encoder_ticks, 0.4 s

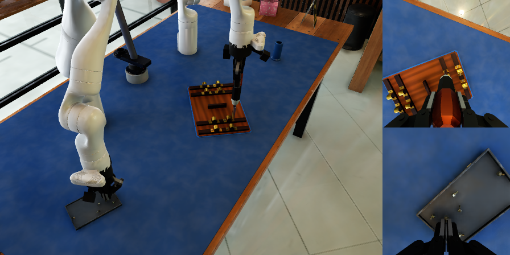R joints -14 38 33 122 -40 31 13, 350 -554 796, 0 0 -100, -90 -43 0, 2. L joints 44 38 10 70 -5 70 125, 508 -23 967, 4 0 -100, 34 -94 1, 30. Camera 875 -877 1617, -40 60 -70, 83 55 0
1885,2478,2424,3439,1589,2403,2196,2,2549,2484,2156,2849,1994,2840,3471,30

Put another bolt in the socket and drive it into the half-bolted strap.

1896,2467,2439,3435,1604,2418,2182,0,2549,2484,2156,2849,1994,2841,3471,0
